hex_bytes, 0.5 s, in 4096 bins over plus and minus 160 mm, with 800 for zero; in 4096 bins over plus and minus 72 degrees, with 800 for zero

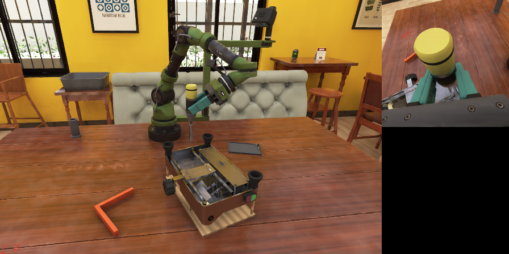R 8 261 728, -81 57 -10, -13 0 99, 37. Camera 535, 0 42 91, 100 -1 0

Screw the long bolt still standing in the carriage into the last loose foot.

6AB80288B800800800B4D
